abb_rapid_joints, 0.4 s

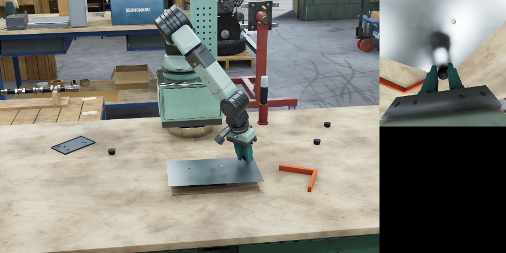R joints 12 64 39 103 -38 35 -86, 417 150 58, -19 22 -96, -76 -64 0, 26. Camera 2013 -197 838, -92 9 -38, 10 99 -2
MoveAbsJ [12.5,64.1,39.1,102.8,-37.9,34.9,-86.3], vmax, fine, tool0;
g_MoveTo 26.4;

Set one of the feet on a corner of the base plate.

MoveAbsJ [9.8,61.9,36.7,104.3,-39.2,33.2,-83.2], vmax, fine, tool0;
g_MoveTo 22.5;
